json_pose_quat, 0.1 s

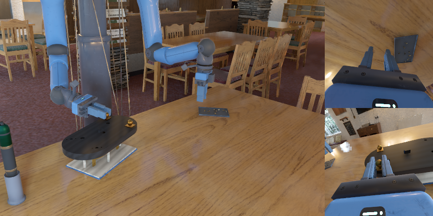R 476 -111 125, 78 61 -13, 61 -79 -7, 20. L 444 340 118, 1 -1 -100, -64 77 -1, 34. Base. Camera 1478 -372 573, -83 41 -38, 43 90 3
{"right": {"position": [0.476, -0.111, 0.125], "rotation": [0.236, -0.719, -0.222, -0.615], "gripper": 0.020}, "left": {"position": [0.444, 0.340, 0.118], "rotation": [0.001, -0.341, 0.940, -0.005], "gripper": 0.034}, "base": [0.000, 0.000, 0.000]}

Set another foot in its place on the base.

{"right": {"position": [0.476, -0.109, 0.125], "rotation": [0.239, -0.720, -0.219, -0.613], "gripper": 0.000}}
